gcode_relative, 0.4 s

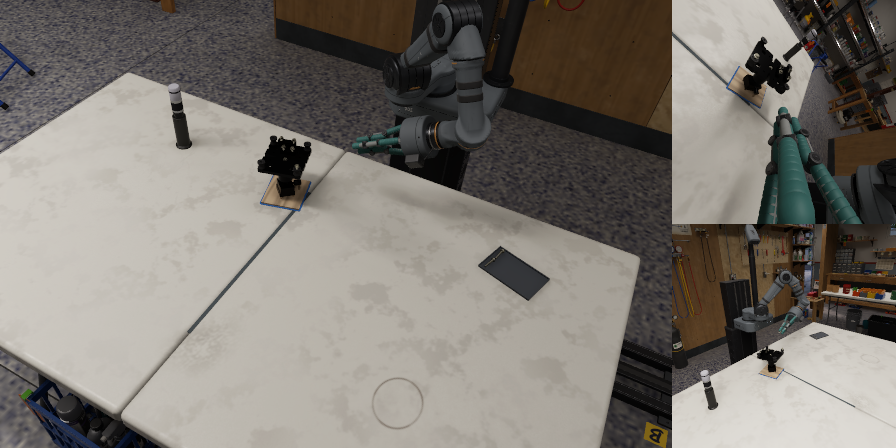R 432 -53 194, 1 -89 -46, 3 -46 89, 14. Base. Camera 1534 391 1098, -64 -29 -71, -45 89 4

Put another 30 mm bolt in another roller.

G91 G1 X0.9 Y-69.4 Z5.7 A-7.2 B-29.4 C-8.8 S0.0
